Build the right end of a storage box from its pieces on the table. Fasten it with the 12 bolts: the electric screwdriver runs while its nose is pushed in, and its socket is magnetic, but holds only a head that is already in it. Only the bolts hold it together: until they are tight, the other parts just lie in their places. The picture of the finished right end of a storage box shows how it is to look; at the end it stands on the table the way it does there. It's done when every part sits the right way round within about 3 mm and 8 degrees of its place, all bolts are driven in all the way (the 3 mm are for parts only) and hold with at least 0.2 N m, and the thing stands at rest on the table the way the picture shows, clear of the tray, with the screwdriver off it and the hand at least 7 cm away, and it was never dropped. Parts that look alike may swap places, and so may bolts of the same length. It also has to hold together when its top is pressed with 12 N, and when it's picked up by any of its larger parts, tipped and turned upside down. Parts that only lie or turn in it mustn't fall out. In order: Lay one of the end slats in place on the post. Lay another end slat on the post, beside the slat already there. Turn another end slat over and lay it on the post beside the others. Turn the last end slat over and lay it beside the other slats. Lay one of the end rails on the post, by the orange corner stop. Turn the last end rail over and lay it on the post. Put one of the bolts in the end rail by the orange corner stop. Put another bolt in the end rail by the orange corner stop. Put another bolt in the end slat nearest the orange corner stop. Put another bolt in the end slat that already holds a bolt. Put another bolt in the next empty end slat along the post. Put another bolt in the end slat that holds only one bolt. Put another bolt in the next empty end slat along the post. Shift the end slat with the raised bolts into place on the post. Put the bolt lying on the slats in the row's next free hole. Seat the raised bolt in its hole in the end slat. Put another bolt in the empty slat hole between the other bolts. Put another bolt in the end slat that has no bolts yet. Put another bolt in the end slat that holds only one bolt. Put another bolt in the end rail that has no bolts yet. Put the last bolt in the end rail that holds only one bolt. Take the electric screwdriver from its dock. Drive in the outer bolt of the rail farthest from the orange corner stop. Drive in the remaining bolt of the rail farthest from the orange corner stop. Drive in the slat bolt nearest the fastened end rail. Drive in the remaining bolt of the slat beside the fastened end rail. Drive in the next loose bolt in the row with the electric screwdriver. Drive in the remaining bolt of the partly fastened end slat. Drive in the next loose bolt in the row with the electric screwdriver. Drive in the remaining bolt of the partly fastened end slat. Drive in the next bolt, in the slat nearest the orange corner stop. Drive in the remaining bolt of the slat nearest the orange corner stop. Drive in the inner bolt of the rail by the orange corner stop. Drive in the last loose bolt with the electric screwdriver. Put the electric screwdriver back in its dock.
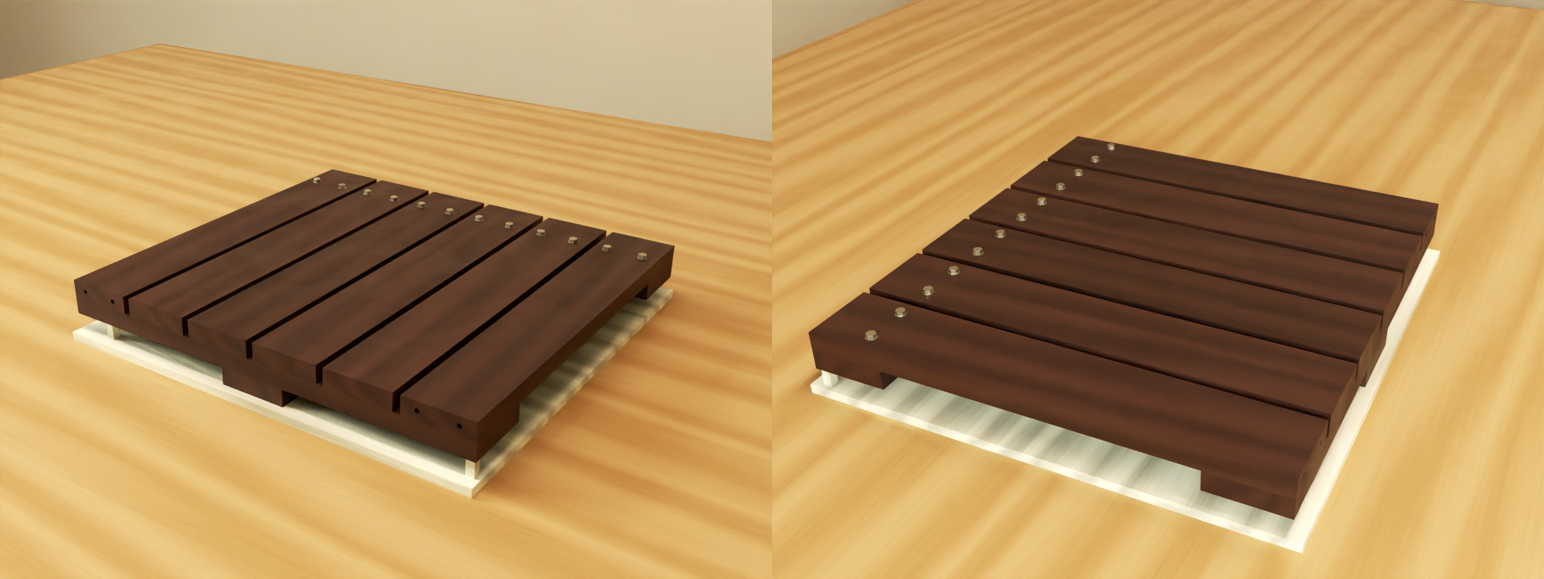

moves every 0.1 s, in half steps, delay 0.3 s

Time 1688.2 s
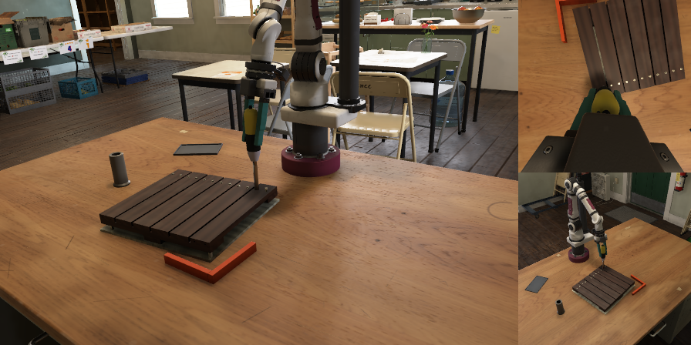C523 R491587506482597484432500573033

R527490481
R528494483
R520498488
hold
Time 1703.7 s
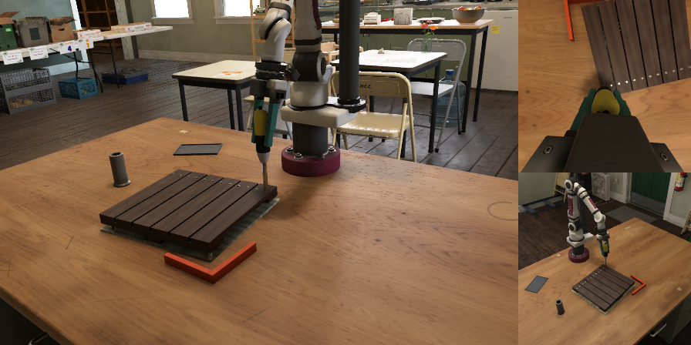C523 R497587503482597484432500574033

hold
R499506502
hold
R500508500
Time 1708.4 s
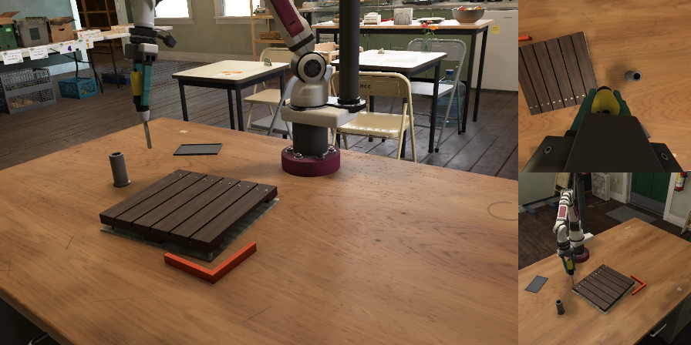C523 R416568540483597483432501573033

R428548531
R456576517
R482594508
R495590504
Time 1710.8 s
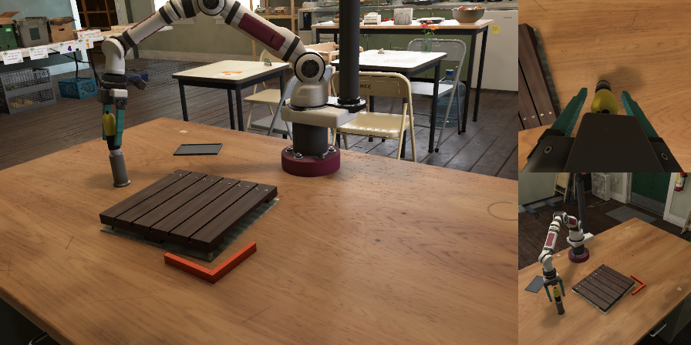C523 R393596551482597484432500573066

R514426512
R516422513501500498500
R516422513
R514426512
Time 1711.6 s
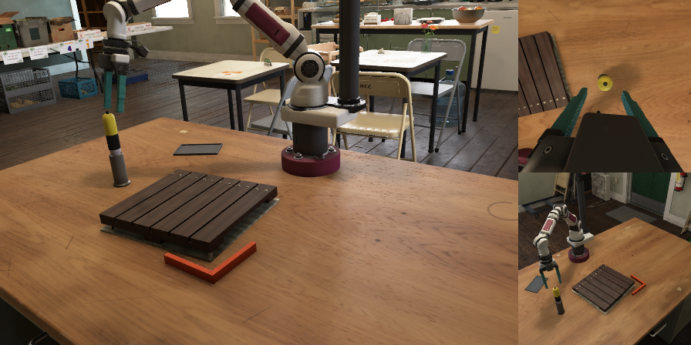C523 R397571555482597484432500573066

hold
hold
hold
hold
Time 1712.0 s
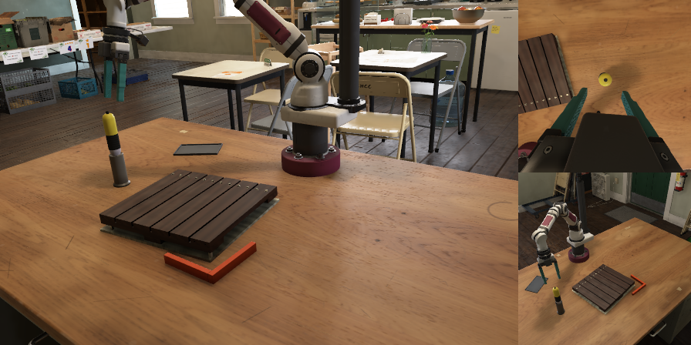C523 R398567555482597484432500573066

hold
hold
hold
hold
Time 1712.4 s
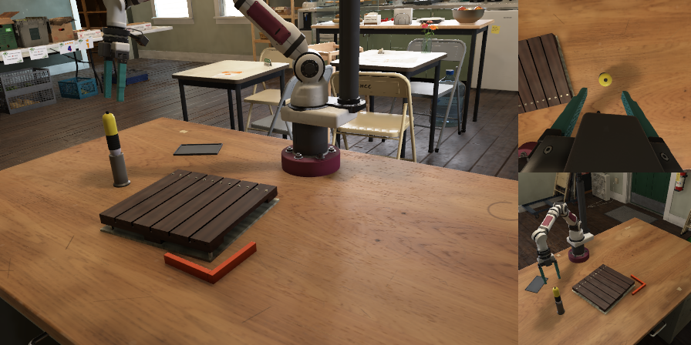C523 R398567555483597484432500573066

hold
hold
hold
hold
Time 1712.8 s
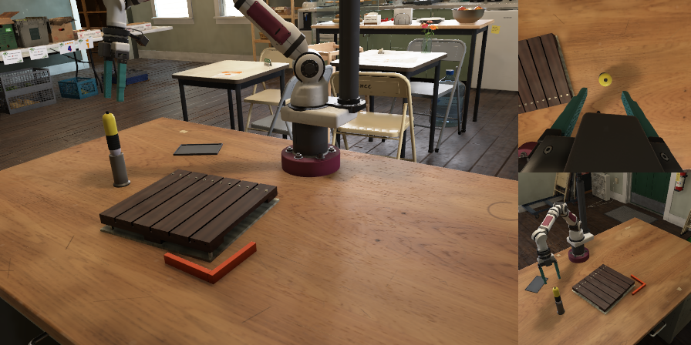C523 R398567555483597484432500573066

done
